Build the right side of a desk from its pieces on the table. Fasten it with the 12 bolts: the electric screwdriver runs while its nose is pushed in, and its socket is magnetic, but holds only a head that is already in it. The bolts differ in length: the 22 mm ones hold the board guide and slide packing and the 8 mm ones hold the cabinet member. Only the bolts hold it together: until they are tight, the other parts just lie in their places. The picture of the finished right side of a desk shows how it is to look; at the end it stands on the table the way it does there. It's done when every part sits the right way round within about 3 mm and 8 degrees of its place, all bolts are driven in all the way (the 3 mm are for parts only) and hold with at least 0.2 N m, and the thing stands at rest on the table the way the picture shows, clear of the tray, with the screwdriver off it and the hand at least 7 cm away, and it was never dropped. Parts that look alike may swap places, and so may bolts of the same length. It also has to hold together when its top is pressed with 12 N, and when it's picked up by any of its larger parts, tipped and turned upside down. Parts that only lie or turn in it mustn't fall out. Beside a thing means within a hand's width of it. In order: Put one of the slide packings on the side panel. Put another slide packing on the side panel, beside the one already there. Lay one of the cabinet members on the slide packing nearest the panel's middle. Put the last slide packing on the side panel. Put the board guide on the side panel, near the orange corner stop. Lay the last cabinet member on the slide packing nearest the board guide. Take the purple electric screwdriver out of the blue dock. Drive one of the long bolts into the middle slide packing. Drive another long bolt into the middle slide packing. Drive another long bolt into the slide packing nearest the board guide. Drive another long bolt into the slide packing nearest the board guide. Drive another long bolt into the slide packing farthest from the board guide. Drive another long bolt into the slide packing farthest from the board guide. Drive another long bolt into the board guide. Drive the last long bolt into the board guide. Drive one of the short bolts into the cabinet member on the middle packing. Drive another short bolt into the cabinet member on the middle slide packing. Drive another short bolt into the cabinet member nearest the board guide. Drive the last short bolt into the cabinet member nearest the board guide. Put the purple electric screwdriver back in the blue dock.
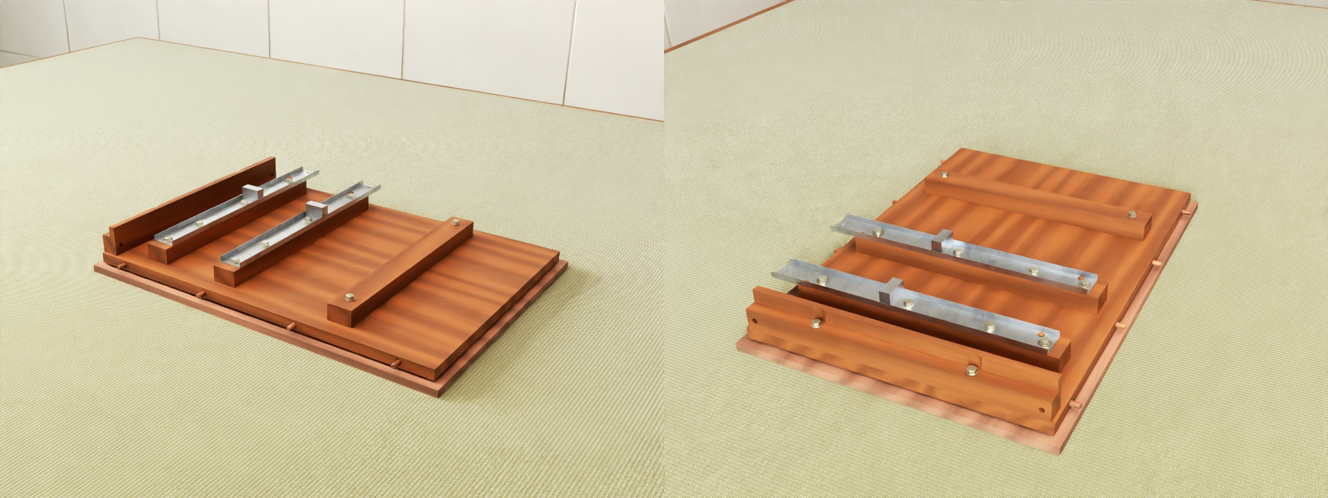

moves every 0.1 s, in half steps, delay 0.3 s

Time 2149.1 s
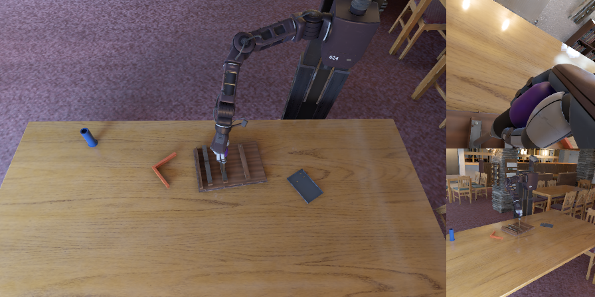C559 R503754392511599497466501406023t512520604i519555604m506556604r491536547l482535542e521683476

hold
R502496502
hold
Rm499494498
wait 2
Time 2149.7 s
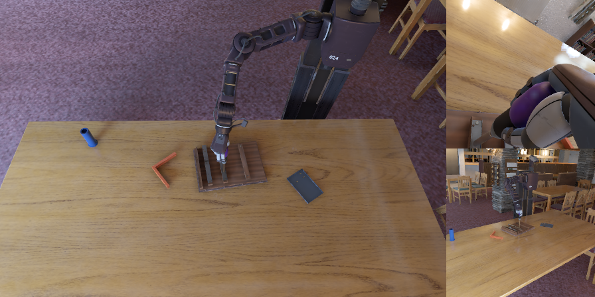C559 R503754392511599497466501406023t512520605i519555604m506556604r491536547l482535542e521683476

hold
hold
hold
hold
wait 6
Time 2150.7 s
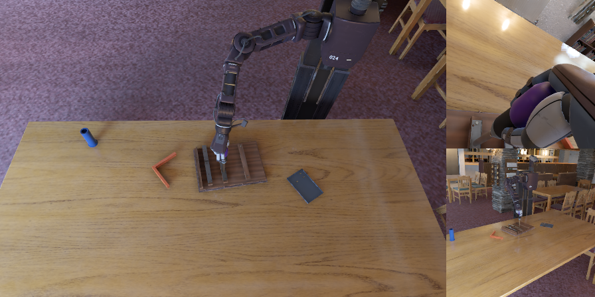C559 R503754392511599497466501406023t512520604i519555604m505556604r491536547l482535542e521683476

hold
hold
hold
hold
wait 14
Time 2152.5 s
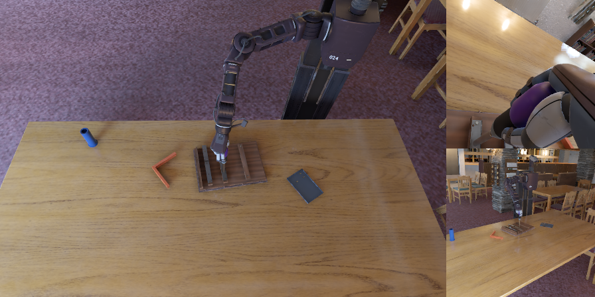C559 R503754392511599497466501406023t512520604i519555604m505556604r491536547l482535542e521683476

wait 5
Rt503515496
hold
Rt502515496
hold
hold
